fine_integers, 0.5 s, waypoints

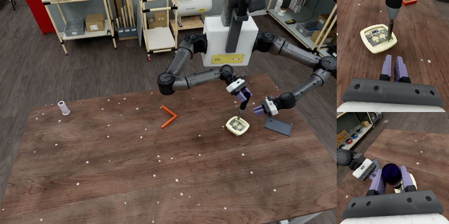R 465 22 994, 69 58 -43, 64 -76 0, 37. L 445 127 849, 3 -87 -49, -100 -3 0, 12. Base. Camera 1287 -385 1824, -66 -1 -75, 1 100 -2
46467,2247,99392,-22437,-8196,-14101,3696,44491,12721,84882,16060,-15559,9395,1174,0,0,0

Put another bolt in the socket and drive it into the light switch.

46467,2247,98992,-22464,-8128,-14167,2725,44514,12637,84809,16059,-15561,9398,1174,-17,-3,1
